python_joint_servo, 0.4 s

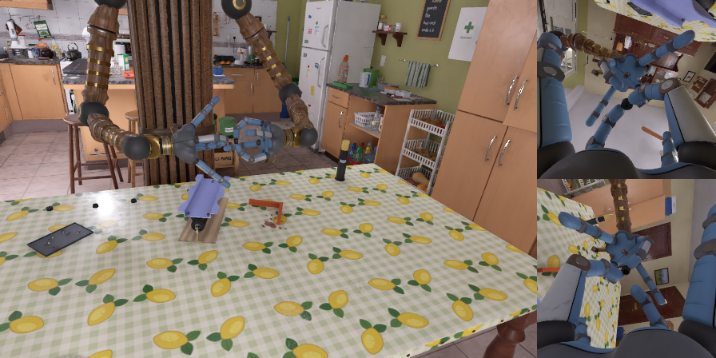R joints 76 16 -96 96 104 -69 -26, 546 69 1033, 1 100 0, 87 0 50, 28, tips 0 -24 163, 146 0 157, 0 23 163, -146 0 158. L joints 84 36 -104 93 127 -70 -126, 544 98 1030, 1 -100 0, 50 0 -87, 17, tips 0 18 163, 133 0 168, 0 -19 162, -132 0 168. Torso joints 498. Base. Camera 1577 -232 1394, -83 37 -42, 38 92 6
right.servo_j([1.335, 0.284, -1.670, 1.677, 1.820, -1.203, -0.446])
right.gripper.move(0.028)
right.move_thumb(0.000, -0.024, 0.163)
right.move_index(0.146, 0.000, 0.157)
right.move_middle(0.000, 0.023, 0.163)
right.move_ring(-0.146, 0.000, 0.158)
left.servo_j([1.462, 0.635, -1.816, 1.624, 2.223, -1.229, -2.202])
left.gripper.move(0.017)
left.move_thumb(0.000, 0.018, 0.163)
left.move_index(0.133, 0.000, 0.168)
left.move_middle(0.000, -0.019, 0.162)
left.move_ring(-0.132, 0.000, 0.168)
torso.move(0.498)
base.move(0.000, 0.000, 0.000)

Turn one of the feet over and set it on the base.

right.servo_j([1.255, 0.256, -1.635, 1.668, 1.788, -1.163, -0.439])
right.move_thumb(0.000, -0.025, 0.163)
right.move_index(0.146, 0.000, 0.158)
right.move_middle(0.000, 0.024, 0.163)
left.gripper.move(0.013)
left.move_thumb(0.000, 0.016, 0.162)
left.move_middle(0.000, -0.017, 0.161)
